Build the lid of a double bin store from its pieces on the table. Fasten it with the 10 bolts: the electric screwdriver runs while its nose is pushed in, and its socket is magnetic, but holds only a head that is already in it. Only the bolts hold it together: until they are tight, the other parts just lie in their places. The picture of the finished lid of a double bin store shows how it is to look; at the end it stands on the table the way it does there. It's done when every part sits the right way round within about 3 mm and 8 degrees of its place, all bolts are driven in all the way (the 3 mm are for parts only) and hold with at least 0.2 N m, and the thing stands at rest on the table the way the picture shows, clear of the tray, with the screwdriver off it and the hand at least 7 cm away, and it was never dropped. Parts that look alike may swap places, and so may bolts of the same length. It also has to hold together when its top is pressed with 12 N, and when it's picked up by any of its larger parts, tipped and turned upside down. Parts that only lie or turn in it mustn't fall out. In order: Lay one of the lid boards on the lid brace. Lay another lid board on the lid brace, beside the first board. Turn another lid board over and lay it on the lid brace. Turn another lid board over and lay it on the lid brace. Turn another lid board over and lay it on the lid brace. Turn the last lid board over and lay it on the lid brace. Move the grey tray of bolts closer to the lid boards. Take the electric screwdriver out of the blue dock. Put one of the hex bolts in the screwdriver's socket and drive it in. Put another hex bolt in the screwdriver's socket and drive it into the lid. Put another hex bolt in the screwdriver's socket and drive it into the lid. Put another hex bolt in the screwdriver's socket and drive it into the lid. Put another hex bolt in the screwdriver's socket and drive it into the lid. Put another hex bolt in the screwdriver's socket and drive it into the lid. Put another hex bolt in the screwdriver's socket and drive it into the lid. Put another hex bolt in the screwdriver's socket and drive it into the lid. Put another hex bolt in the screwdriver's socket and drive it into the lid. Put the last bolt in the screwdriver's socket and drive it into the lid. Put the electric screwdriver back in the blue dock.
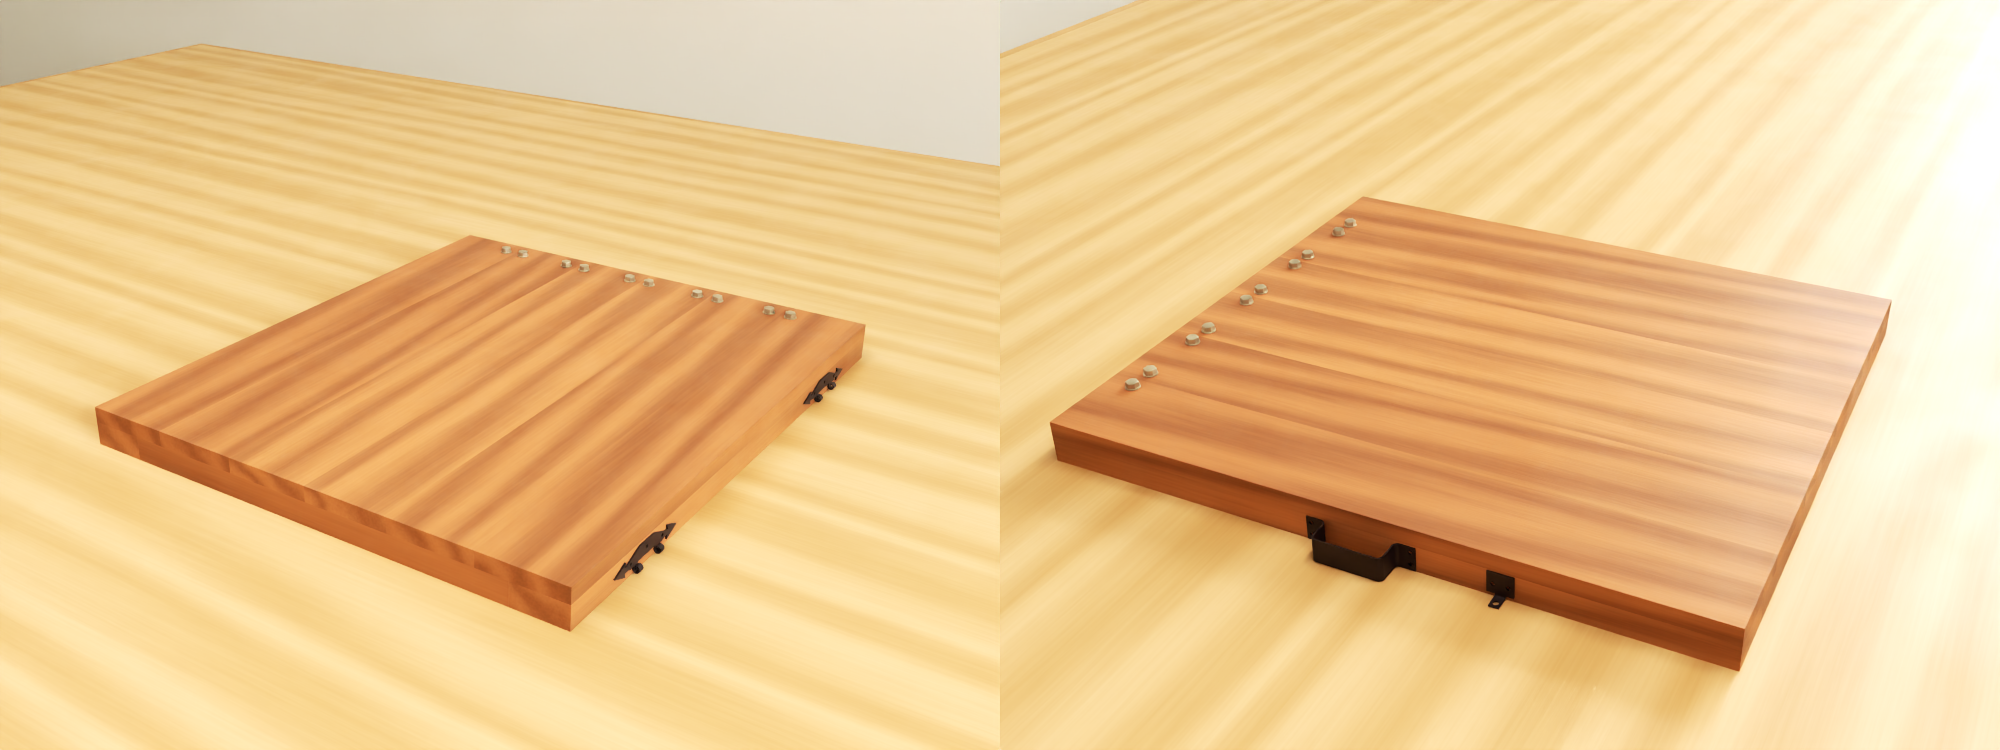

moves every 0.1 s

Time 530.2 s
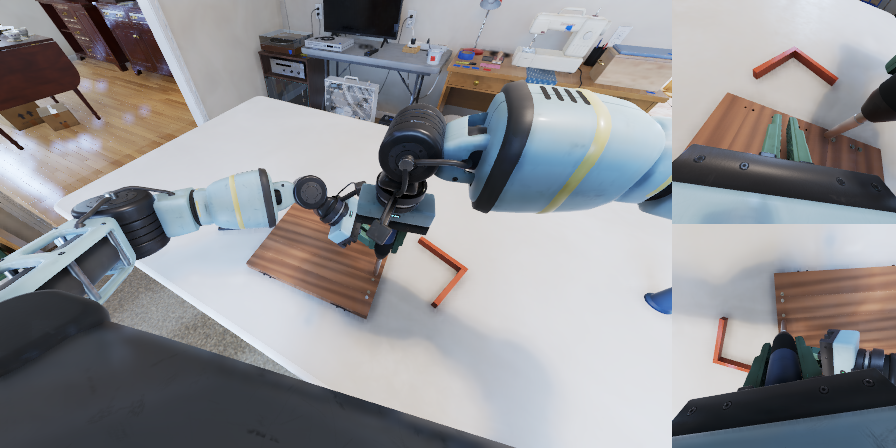C550 R523589313500600500403500525032e591525277 L528612330576561480475500403009e415567310 E514550

R500505501 L499510500
R500505501 L499507500
R500507500 L500505500
R500506500 L500503500
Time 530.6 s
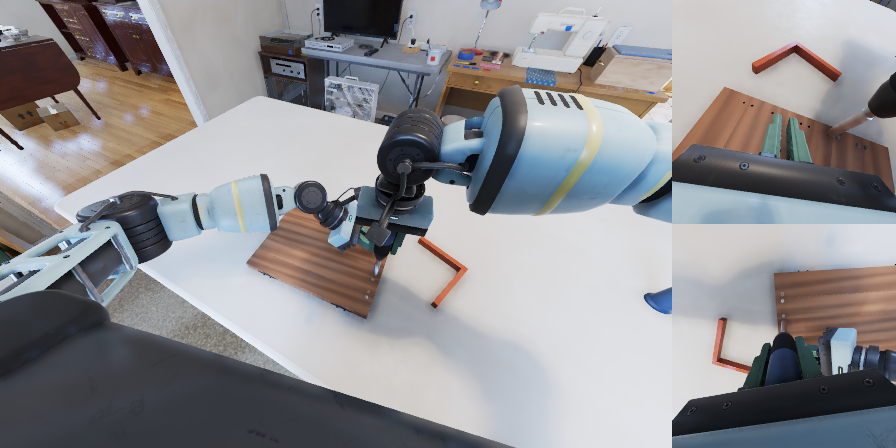C550 R523590313500600500403500525032e591526278 L527615330576561480475500403009e416569310 E514550

L500502501
R500505501
hold
hold
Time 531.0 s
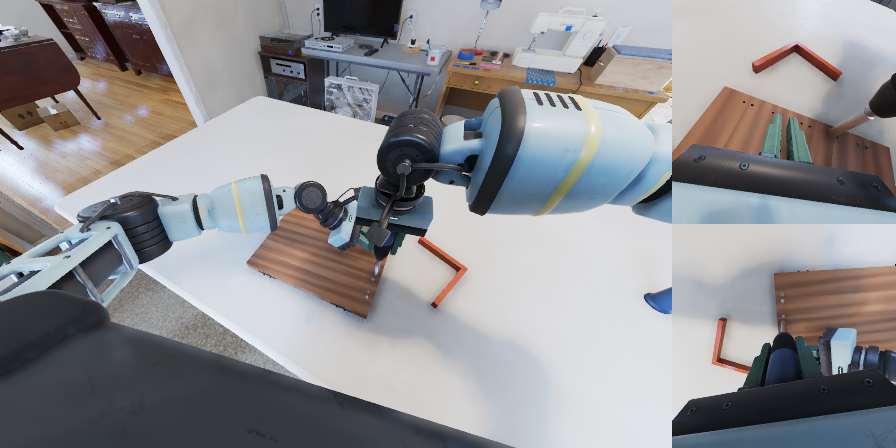C550 R523590313500600500403500525032e591526278 L527615330577561480475500403009e416570310 E514550

hold
R500505501
hold
R500505501
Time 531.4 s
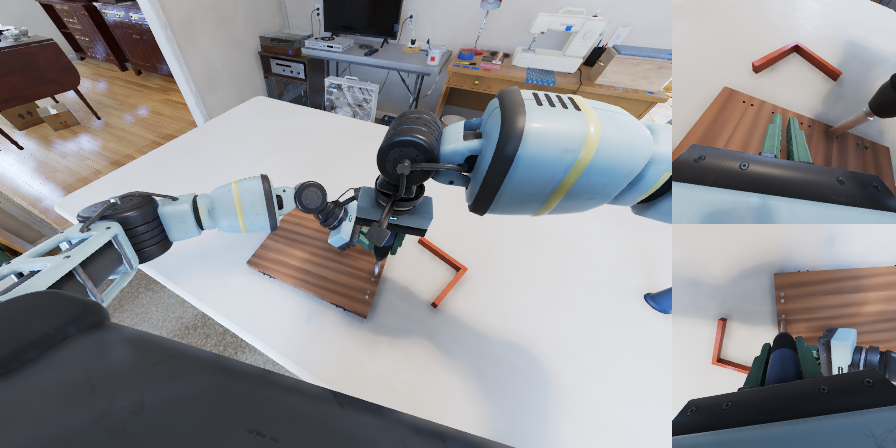C550 R523590313500600500403500525032e591526278 L527615330577561480475500403009e416570310 E514550

hold
R500506500
hold
hold
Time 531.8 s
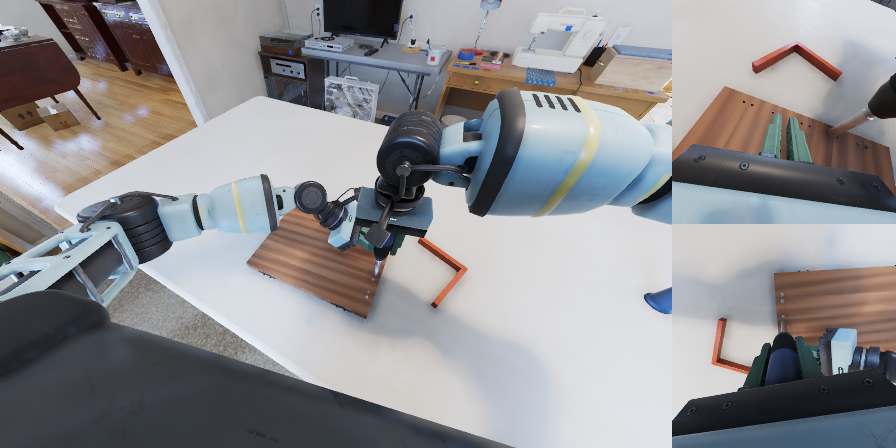C550 R523590313500600500403500525032e591526278 L527615330576561480475500403009e416570310 E514550

hold
hold
R500505501
hold
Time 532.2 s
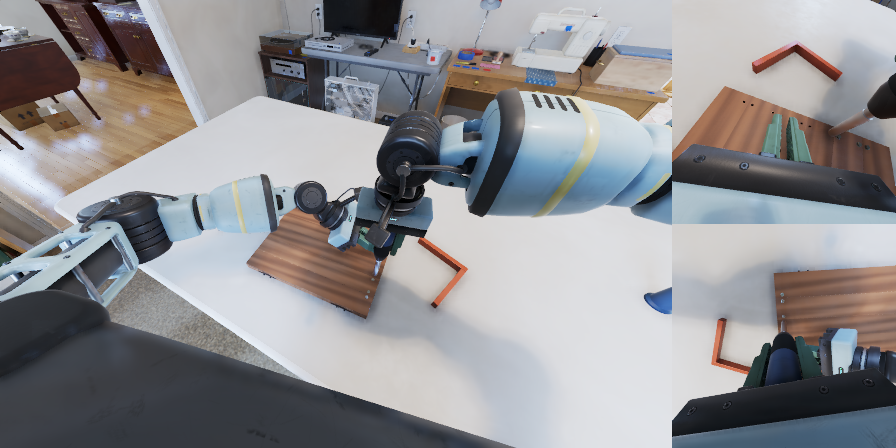C550 R523590313500600500403500525032e591526278 L527615330576561480475500403009e416570310 E514550

R500506500
hold
hold
hold
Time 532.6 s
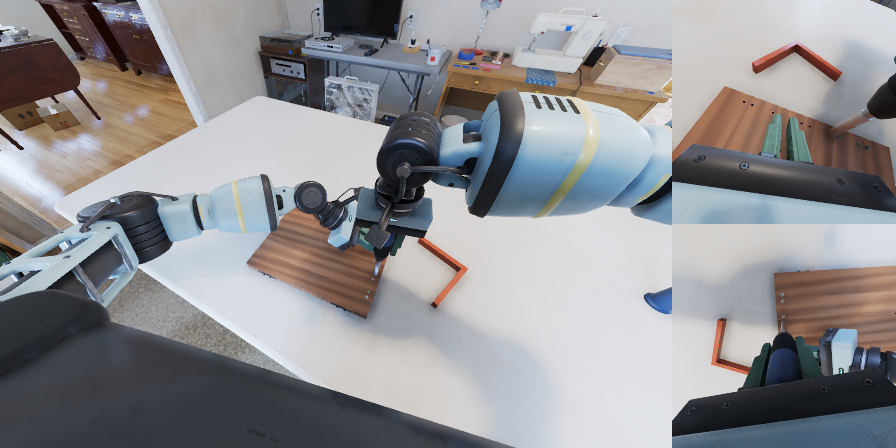C550 R523591313500600501403500525032e591526278 L527615330576561480475500403009e416570310 E514550

hold
hold
R500505501
hold
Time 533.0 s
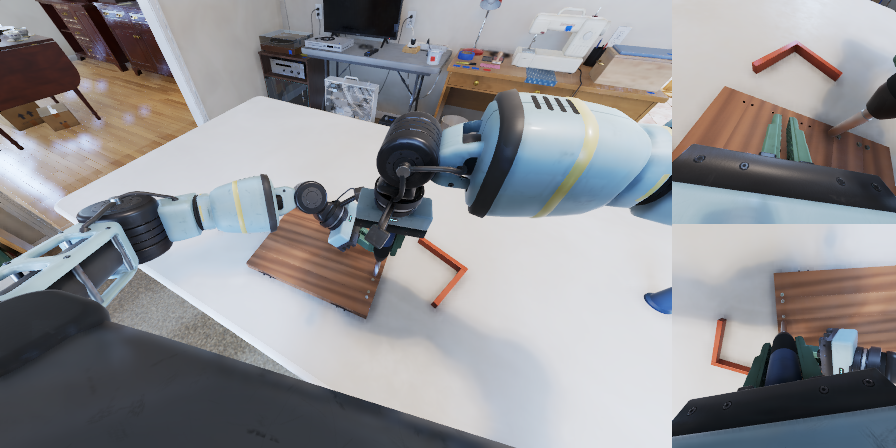C550 R523591313500600500403500525032e591526278 L527615330576561480475500403009e416570310 E514550

hold
R500506501
hold
hold
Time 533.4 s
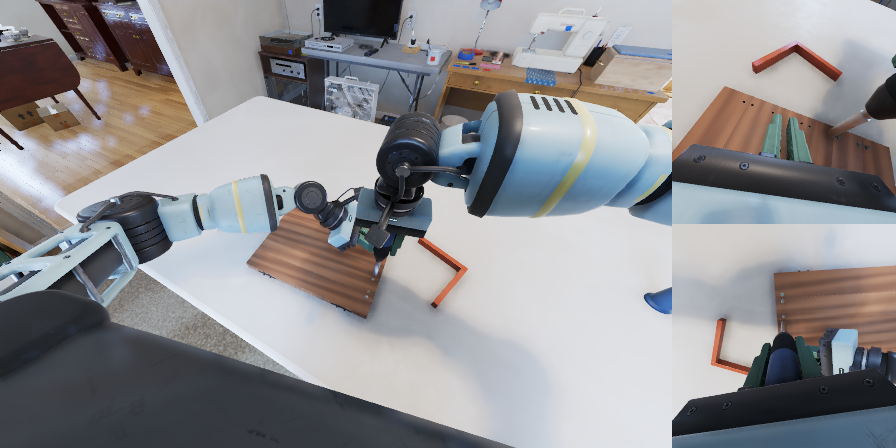C550 R523591313500600500403500525032e591526278 L527615330576561480475500403009e416570310 E514550

hold
hold
hold
hold
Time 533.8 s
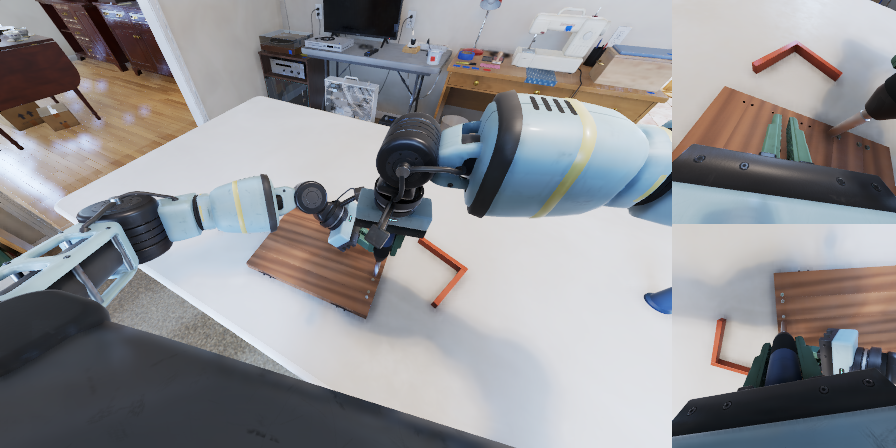C550 R523591313500600500403500525032e591526278 L527615330576561480475500403009e416570310 E514550

hold
hold
hold
hold
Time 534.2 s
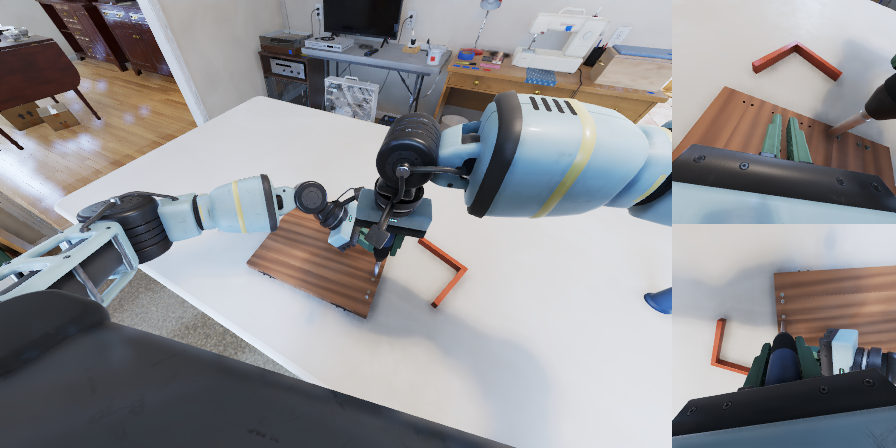C550 R523591313500600500403500525032e591526278 L527615330576561480475500403009e416570310 E514550

hold
hold
hold
hold
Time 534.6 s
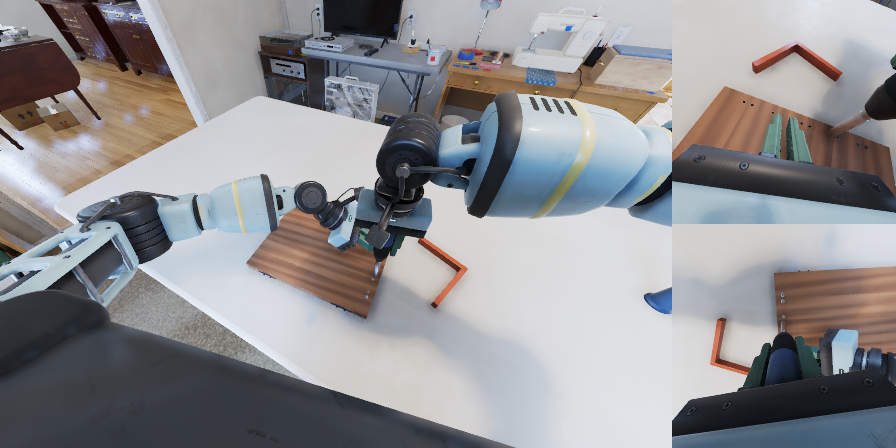C550 R523591313500600500403500524032e591526278 L527615330576561480475500403009e416570310 E514550

R500504501
hold
hold
hold
hold
hold
L500501500
hold
L500502500
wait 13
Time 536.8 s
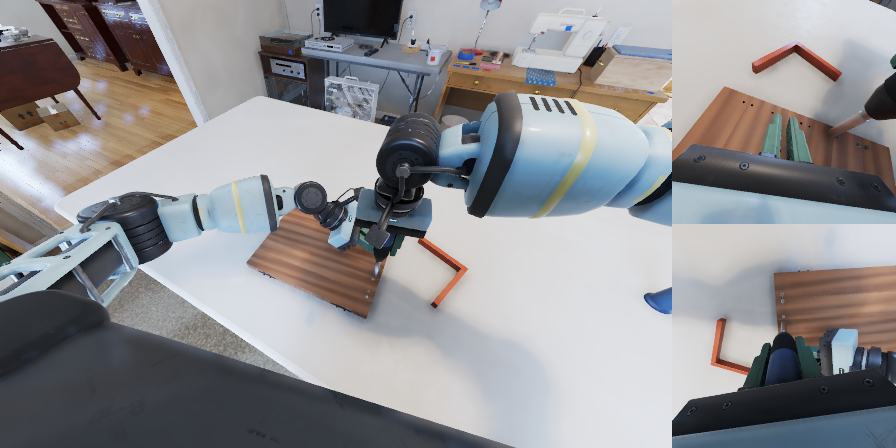C550 R523591313500600500403500525032e591526278 L527615330577561480475500403009e416570310 E514550

R500500501
R500494501
R500488501
R501481501
